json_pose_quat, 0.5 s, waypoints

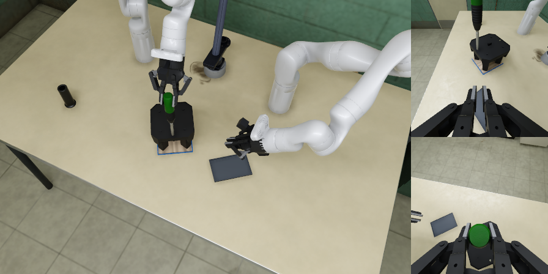R 448 38 1099, 53 11 -84, 21 -98 0, 31. L 445 264 985, 0 -76 -64, -100 0 0, 10. Camera 1017 433 1987, -47 -22 -85, -43 90 1
{"right": {"position": [0.448, 0.038, 1.099], "rotation": [0.029, -0.954, -0.102, -0.280], "gripper": 0.031}, "left": {"position": [0.445, 0.264, 0.985], "rotation": [0.298, 0.641, -0.642, 0.298], "gripper": 0.010}}

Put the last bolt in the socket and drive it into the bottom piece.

{"right": {"position": [0.448, 0.038, 1.091], "rotation": [0.029, -0.955, -0.101, -0.277], "gripper": 0.000}, "left": {"position": [0.445, 0.263, 0.985]}}
